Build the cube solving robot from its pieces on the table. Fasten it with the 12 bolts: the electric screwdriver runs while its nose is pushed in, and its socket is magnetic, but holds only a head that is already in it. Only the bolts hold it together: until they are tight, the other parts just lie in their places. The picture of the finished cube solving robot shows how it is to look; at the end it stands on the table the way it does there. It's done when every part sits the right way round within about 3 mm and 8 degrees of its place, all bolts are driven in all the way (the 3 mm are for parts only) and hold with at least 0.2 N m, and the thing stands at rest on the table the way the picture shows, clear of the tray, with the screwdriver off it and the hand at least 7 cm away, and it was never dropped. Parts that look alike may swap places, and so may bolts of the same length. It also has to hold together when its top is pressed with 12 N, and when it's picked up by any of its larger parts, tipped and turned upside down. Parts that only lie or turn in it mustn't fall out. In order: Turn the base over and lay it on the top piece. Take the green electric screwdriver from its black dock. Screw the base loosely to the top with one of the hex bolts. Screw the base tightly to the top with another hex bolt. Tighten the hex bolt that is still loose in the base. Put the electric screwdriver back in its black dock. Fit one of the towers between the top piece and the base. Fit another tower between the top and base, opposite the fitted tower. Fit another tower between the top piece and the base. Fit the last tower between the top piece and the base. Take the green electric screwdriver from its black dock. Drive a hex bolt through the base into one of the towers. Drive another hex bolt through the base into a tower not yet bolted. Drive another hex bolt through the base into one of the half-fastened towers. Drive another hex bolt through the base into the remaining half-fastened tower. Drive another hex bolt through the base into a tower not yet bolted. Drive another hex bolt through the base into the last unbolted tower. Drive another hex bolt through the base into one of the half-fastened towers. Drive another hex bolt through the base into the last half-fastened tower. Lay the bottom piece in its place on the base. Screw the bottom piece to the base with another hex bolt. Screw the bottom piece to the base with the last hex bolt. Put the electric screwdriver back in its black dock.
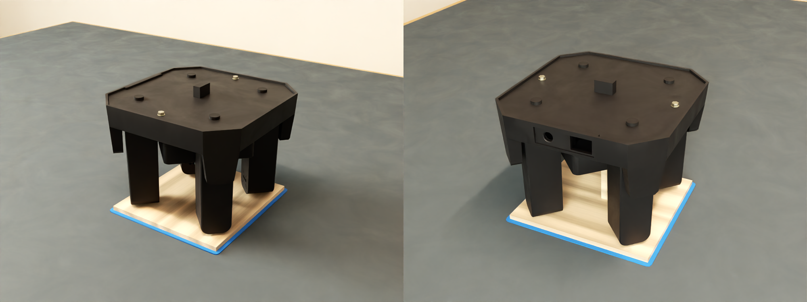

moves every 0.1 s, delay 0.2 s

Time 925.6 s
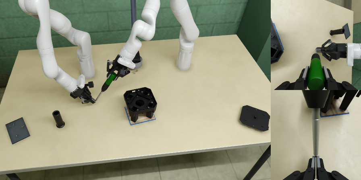C547 R438768476554584507512500401002e392625492 L468723479449586493414449500031e536617548

L500499500485524499500
L500500499486524499500
L500500499486524499500
L500500500486524499500
L500500500485523499500
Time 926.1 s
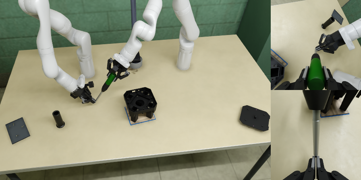C547 R438767476555583507512500401002e392625492 L468723478449586494424458549031e541616544

L499500500487521499500
L500500499490517499500
L500500500494511500500
L500500500497504500500
hold
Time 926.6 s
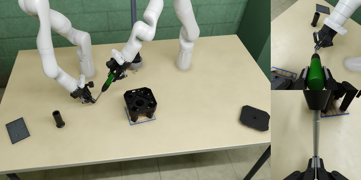C547 R438767476555583507512500401002e392625492 L468723478448585495448474581031e543615542

hold
hold
hold
hold
hold
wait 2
